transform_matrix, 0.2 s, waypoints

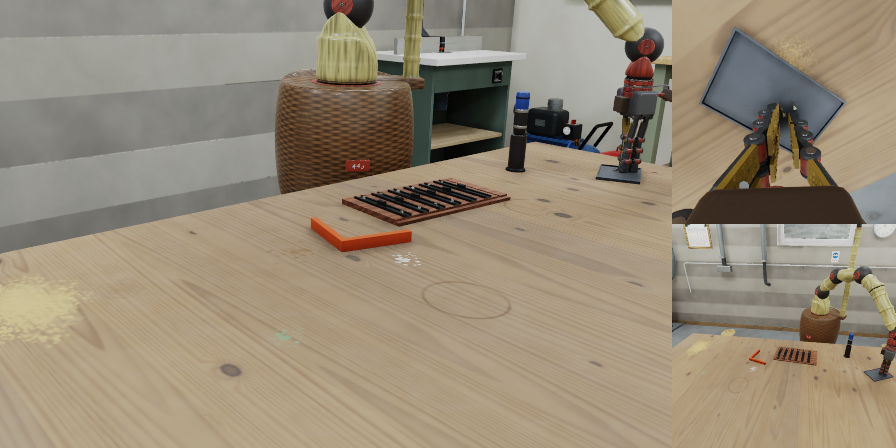R 343 639 24, 0 1 -100, -100 0 0, 11. Base. Camera 1772 -334 389, -93 17 -32, 17 98 2
matrix: 0.001 -1.000 -0.005 0.343 -1.000 -0.001 0.009 0.639 -0.009 0.005 -1.000 0.024; gripper: 0.011
base: 0.000 0.000 0.000

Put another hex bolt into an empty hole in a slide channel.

matrix: 0.002 -1.000 -0.005 0.343 -1.000 -0.002 0.010 0.639 -0.010 0.005 -1.000 0.021
